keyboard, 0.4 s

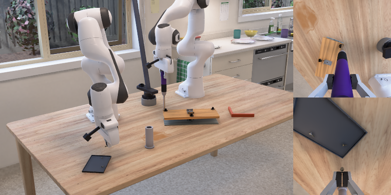R -192 696 1437, 8 100 4, -48 0 88, 2. L 85 501 1908, -1 100 -1, -36 1 93, 30. Camera 768, -1 31 95, 100 2 0

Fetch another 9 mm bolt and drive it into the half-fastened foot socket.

R> d37 r23 w55 i8 e26 l4 x2 L> a1 s2 x30
